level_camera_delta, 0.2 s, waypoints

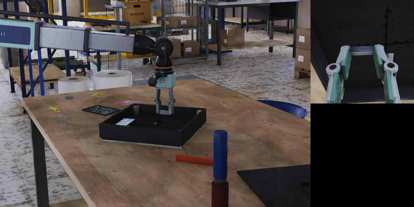R 23 485 1815, 0 100 0, -91 0 42, 35. Base. Camera 583, -1 25 97, 100 2 0

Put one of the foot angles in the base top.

R504514536501494500490
